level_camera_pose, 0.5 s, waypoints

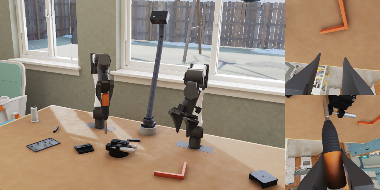R -176 475 1451, 16 70 -69, 97 0 22, 36. L 187 524 1226, -35 91 -23, 71 9 -69, 51. Camera 728, 1 28 96, 100 -2 0
R456619613516570431597500522036 L547631556465591477571509431051

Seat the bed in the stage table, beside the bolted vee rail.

R418616626478570432595500470026 L581643543487597481597509477062
